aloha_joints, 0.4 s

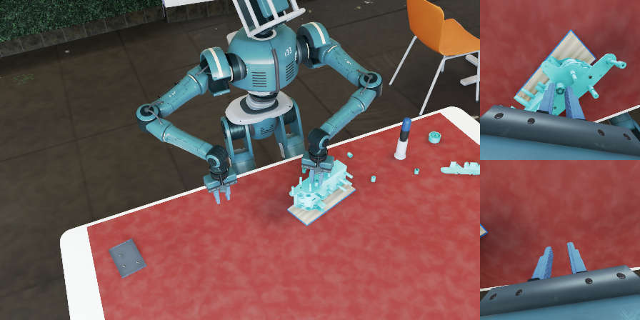R joints 70 70 -85 109 -101 80 37, 408 -342 142, 0 0 -100, 5 -100 0, 29. L joints 83 15 -101 85 -95 77 29, 463 19 131, 0 0 -100, -67 -74 0, 20. Torso joints 434. Base. Camera 1616 -639 1454, -71 22 -67, 36 93 -7
[1.451, 0.259, -1.761, 1.482, -1.663, 1.336, 0.510, 0.18, 1.227, 1.217, -1.481, 1.897, -1.760, 1.389, 0.639, 0.26, 0.434, 0.000, 0.000, 0.000]

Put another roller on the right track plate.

[1.456, 0.262, -1.758, 1.491, -1.661, 1.341, 0.515, 0.25, 1.227, 1.218, -1.481, 1.897, -1.760, 1.389, 0.639, 0.26, 0.434, 0.000, 0.000, 0.000]
